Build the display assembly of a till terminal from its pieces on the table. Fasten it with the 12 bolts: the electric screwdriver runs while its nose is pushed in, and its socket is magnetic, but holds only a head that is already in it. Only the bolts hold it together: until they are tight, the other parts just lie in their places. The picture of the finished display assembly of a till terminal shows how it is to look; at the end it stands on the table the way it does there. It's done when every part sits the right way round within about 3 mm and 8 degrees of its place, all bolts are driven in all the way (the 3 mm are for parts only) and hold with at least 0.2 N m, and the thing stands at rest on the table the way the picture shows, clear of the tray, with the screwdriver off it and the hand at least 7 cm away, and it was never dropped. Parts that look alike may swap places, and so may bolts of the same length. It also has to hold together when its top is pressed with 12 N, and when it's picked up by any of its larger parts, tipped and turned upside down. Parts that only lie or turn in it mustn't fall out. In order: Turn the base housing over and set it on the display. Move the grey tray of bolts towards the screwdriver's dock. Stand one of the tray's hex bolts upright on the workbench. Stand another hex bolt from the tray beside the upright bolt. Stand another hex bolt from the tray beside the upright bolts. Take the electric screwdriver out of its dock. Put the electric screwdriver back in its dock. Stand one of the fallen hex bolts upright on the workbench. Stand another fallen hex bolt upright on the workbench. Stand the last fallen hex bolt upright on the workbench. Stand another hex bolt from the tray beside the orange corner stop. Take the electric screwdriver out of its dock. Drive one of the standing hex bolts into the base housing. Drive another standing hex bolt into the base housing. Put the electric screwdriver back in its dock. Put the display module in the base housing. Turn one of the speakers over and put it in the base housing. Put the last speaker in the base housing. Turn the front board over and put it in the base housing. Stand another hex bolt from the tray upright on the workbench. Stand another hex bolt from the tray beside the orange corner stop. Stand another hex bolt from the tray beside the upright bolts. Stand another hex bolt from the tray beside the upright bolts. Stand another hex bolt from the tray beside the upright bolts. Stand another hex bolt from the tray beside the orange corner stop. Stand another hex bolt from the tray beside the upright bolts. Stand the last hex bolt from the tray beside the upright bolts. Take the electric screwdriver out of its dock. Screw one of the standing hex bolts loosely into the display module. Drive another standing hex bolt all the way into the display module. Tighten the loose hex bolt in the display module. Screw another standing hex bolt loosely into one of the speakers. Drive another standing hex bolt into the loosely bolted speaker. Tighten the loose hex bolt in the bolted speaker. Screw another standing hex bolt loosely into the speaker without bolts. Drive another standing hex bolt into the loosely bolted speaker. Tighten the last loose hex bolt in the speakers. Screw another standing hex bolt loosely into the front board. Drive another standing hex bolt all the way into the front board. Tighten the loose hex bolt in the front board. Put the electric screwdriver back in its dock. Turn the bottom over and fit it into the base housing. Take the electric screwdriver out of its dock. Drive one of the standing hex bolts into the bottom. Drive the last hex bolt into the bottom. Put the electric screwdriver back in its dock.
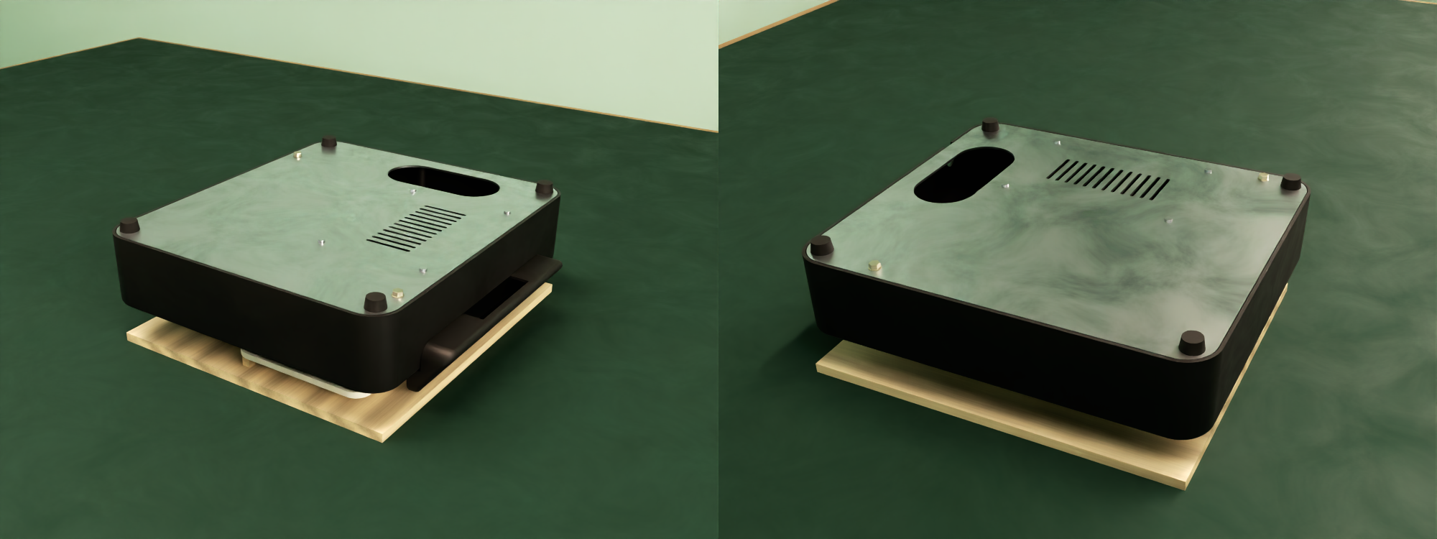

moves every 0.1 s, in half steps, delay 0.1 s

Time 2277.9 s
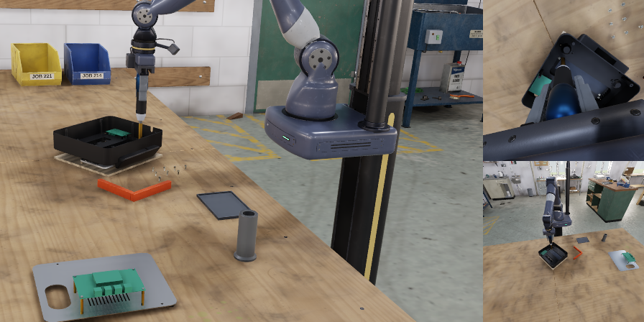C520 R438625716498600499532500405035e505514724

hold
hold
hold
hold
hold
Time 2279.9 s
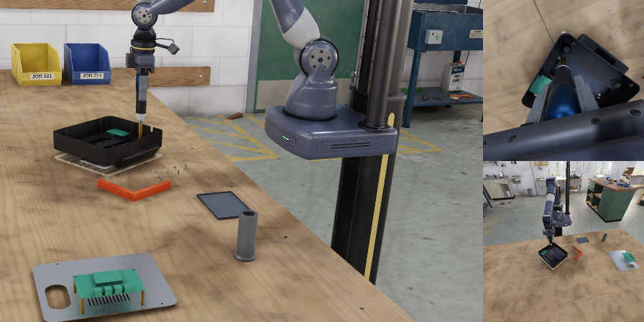C520 R438625716498600499532499405035e505514724

R502504502
R502506502
R502506502
R502508502
hold
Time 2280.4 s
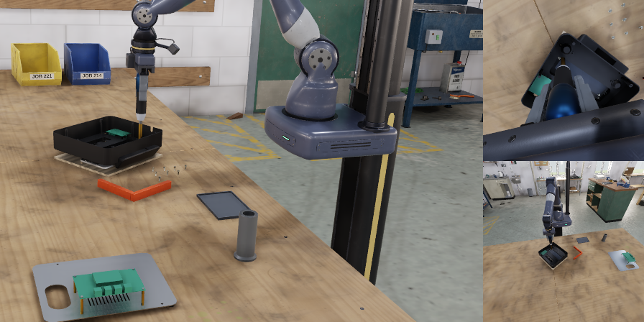C520 R438625716498600499533499405035e505514724

hold
R502506502
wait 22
R498500502500500498500
R494498506498500494500
R488498512494500490500
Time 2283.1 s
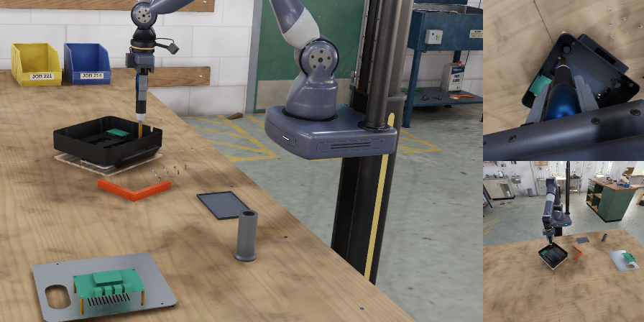C520 R437625717499600498532499405035e504514724

R484500516490500486500
R480502520486500484500
R477504523484500482500
R475508525484500480500
R473510525486500480500
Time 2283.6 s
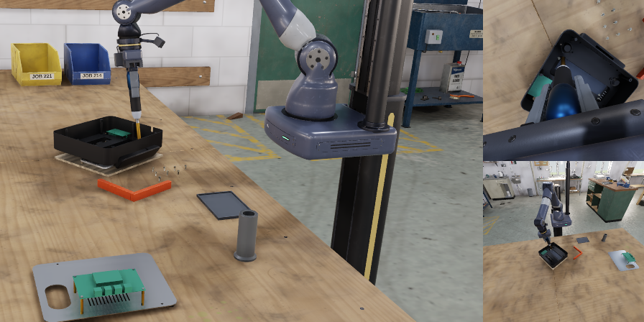C520 R432625721515598485530481407035e496521729

R477510523488500482500
R479510522490500486500
R486508516494500490500
R490504510498500494500
R496498506500500498500
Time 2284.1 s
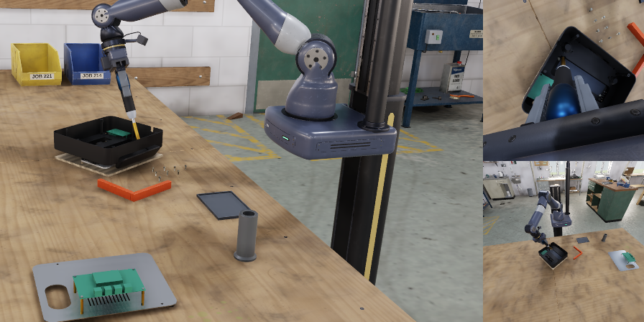C520 R426628726531591473525465410035e484536735

R500492502
R502482500
R504470496504500504500
R514456490510500512500
R526450483516500520500
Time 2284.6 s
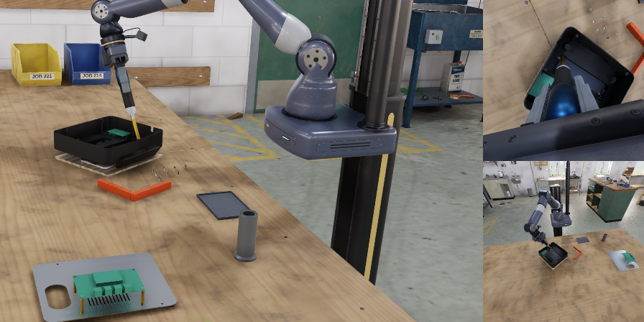C520 R426624726529592475526468409035e484535735

R531448479515500522500
R529452479517500522500
R529456479517500522500
R531458479516500520500
R533460479516500520500
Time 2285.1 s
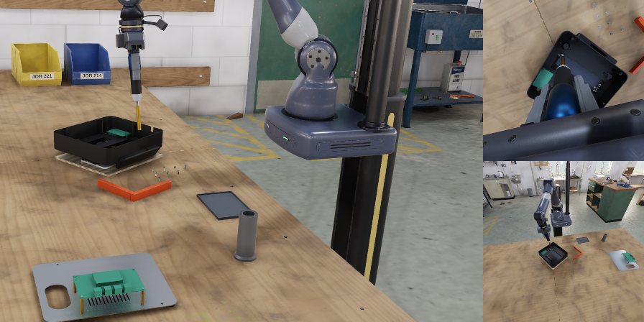C520 R434611720508599491531489405035e502516728

R526468481514500518500
R514482490508500510500
hold
hold
hold
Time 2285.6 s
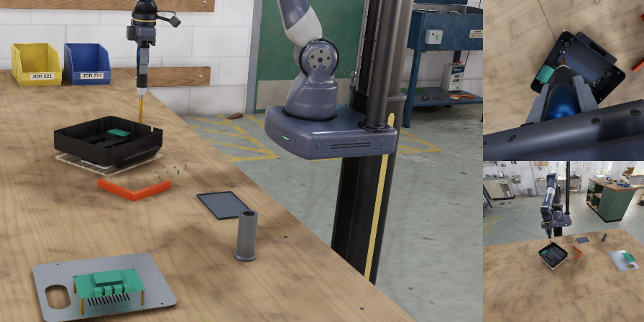C520 R438606717498600499531500405035e513508724

hold
hold
hold
hold
R502496500
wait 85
R504496498
R506496490500502500500
R511494476500504500500
R517494458500508500500
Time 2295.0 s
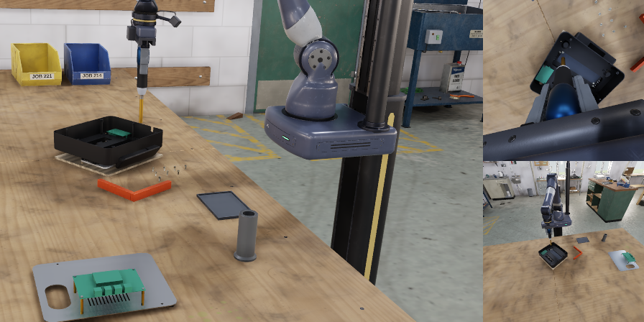C520 R438606716498600499530500405035e514508724

R525494441500512500500
R530496423500516500500
R532496411500518500500
R534496411500518500500
R536498417498518500500
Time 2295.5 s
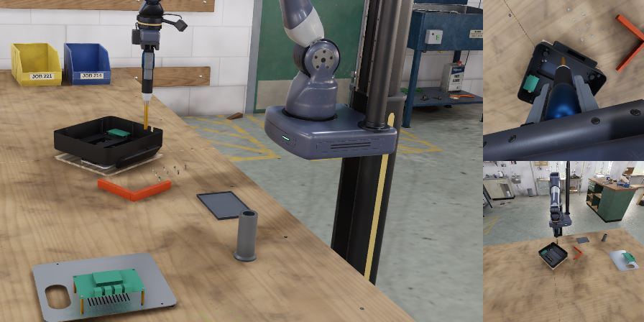C520 R445606698498600500518500402035e517507717

R538500417498518500500
R538504419500518500500
R532516425500516500500
R521530441498512500500
R513546460498508500500
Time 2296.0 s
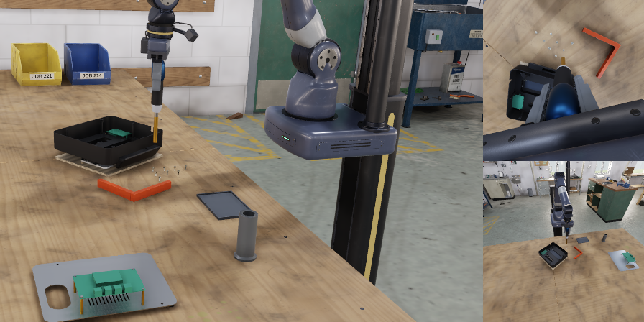C520 R453607677498600501503501400035e520507709

R508554480500504500500
R504556496500502500500
R502550502
R502536504
R502518502
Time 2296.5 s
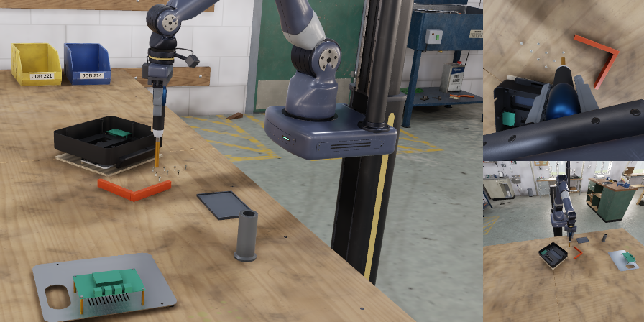C520 R456622669498600500497500400035e514512703

hold
R502498502
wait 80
R504498502
R508500500
R512502498
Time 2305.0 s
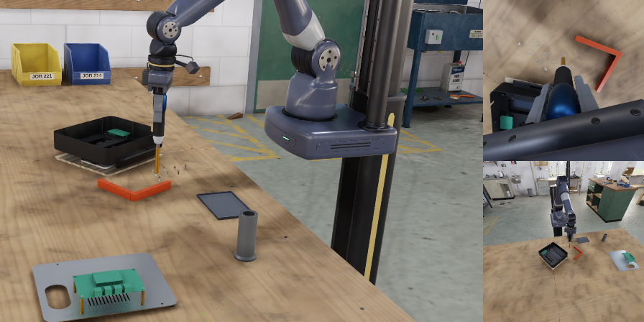C520 R456625669498600500497500400035e513513702

R512500496
R508500498
R504502500
hold
R500500502
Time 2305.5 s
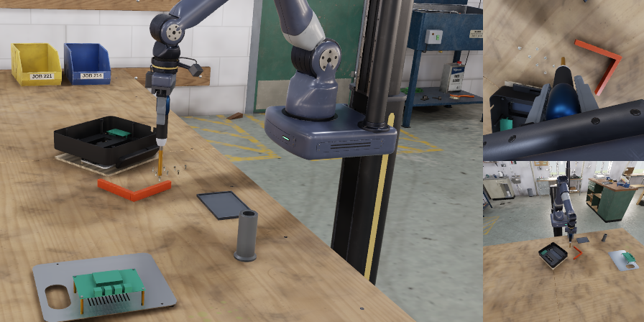C520 R458627668498600500497500400035e514513702

hold
hold
R502498502
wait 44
R502496500
hold
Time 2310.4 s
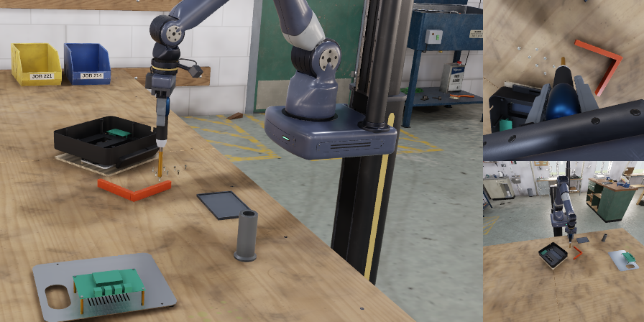C520 R458627668498600500497500400035e514513701

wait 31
R500498502
hold
hold
hold
hold
hold
hold
hold
hold
hold
hold
hold
hold
hold
hold
hold
hold
hold
hold
hold
hold
hold
hold
hold
R502498502
R502500502
hold
hold
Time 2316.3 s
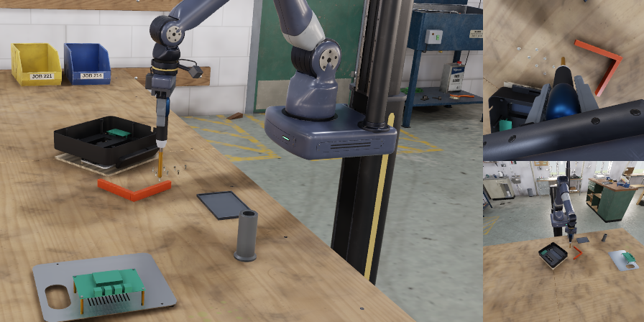C520 R458628668498600500497500400035e513513701

hold
hold
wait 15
R502498502
R502500504
hold
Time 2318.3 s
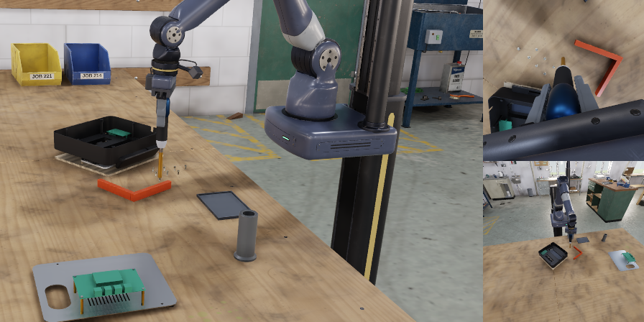C520 R458628668498600500497500400035e513513701

R500496502
R500488502
R500474502
R502450502
R502434502
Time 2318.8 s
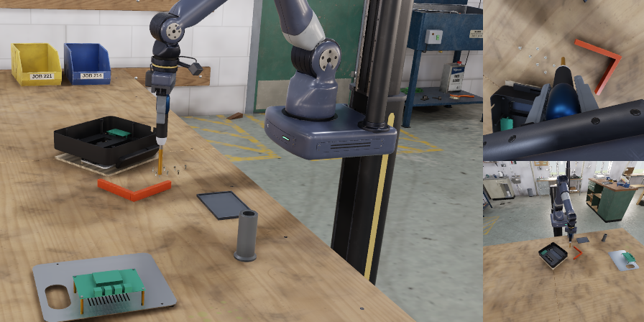C520 R458625668498600500497500400035e514512702

R502430502
R500444502
R500468502
hold
hold
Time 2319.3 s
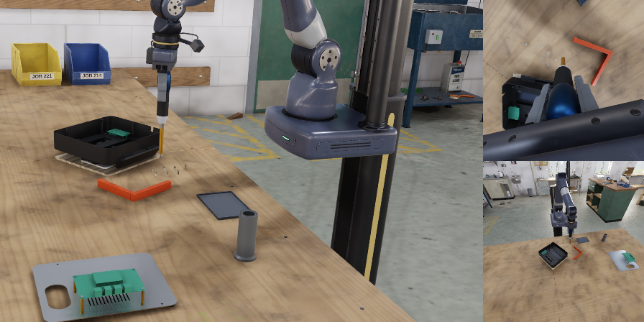C520 R458612668498600500497500400035e520508706

hold
hold
hold
hold
hold
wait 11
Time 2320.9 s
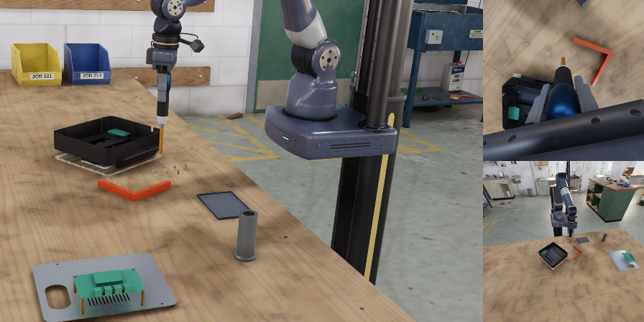C520 R458612668498600500497500400035e520508706

hold
hold
hold
hold
hold
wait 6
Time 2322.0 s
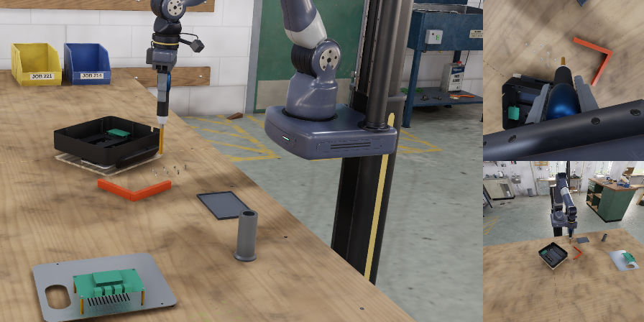C520 R458612668498600500497500400035e520508706

hold
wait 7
R500490502
R496482502
R484474508
R468468515
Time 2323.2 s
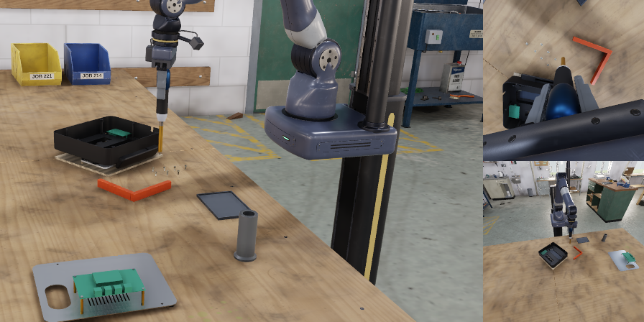C520 R457610669498600500497500400035e521508706

R447472523
R427482528
R415492532
R411498534
R417500530
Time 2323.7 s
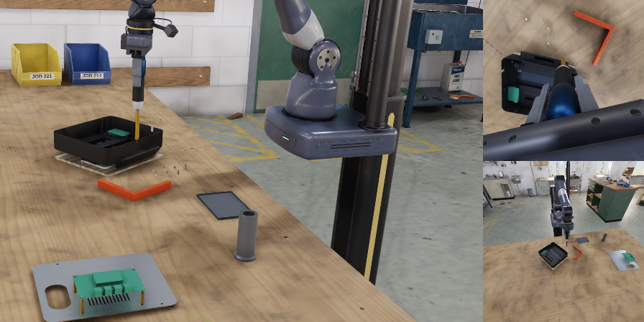C520 R439605676498600500497500400035e512512707

R427498526
R449498521
R470500513
R486500508
hold
